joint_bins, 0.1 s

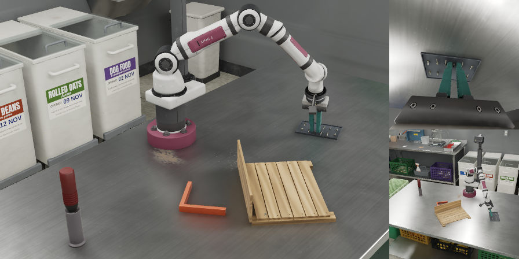R joints -36 55 81 10 49 -105, 365 343 22, -10 26 -96, -94 -35 0, 10. Camera 1293 -1259 952, -61 65 -45, 74 67 -3

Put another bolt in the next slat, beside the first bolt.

128 129 127 128 128 128 0
